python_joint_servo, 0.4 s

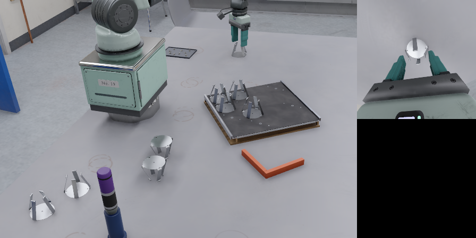R joints -60 74 16 53 -19 55 26, 260 561 66, 0 0 -100, -76 65 0, 60. Camera 714 -1230 812, -34 78 -52, 93 36 -7
arm.servo_j([-1.039, 1.296, 0.279, 0.917, -0.328, 0.966, 0.449])
arm.gripper.move(0.060)

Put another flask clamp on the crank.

arm.servo_j([-1.042, 1.313, 0.276, 0.907, -0.328, 0.958, 0.450])
